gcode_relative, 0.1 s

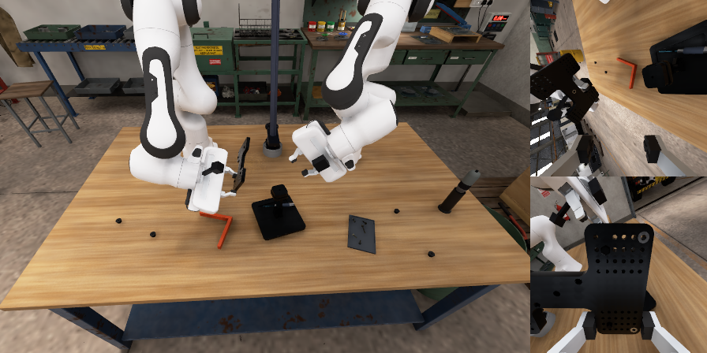R 474 -165 249, -1 94 -34, 91 -13 -39, 43. L 456 38 299, -1 -78 -63, 10 62 -77, 54. Camera 991 -105 770, -72 5 -69, 6 100 1

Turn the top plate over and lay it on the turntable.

T1 G91 G1 X3.7 Y19.9 Z5.1 A2.6 B2.8 C-0.9 S33.1
T2 G91 G1 X4.5 Y5.6 Z6.4 A-5.0 B6.3 C2.9 S50.5
